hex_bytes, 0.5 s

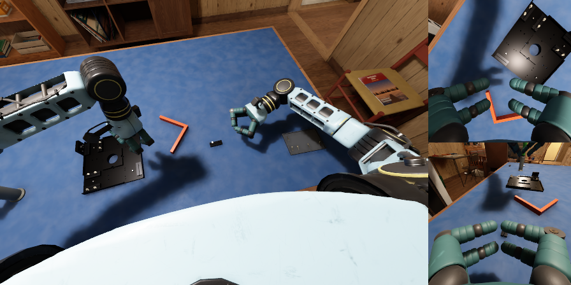R 66 517 301, -79 39 -48, -52 -2 85, 4, tips 19 -10 109, 19 9 108, -19 10 108, -19 -9 108. L -242 452 215, -12 98 -17, -81 0 59, 26, tips 19 21 109, 19 -21 109, -19 -21 109, -19 21 109. Base. Camera 1361, 0 90 44, 100 0 0

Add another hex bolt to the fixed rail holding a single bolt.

5255A14CAD0E3113D1F2B800800800800800800800800800800800800800800800800800800C50800800800800800800800800800800800800800800800
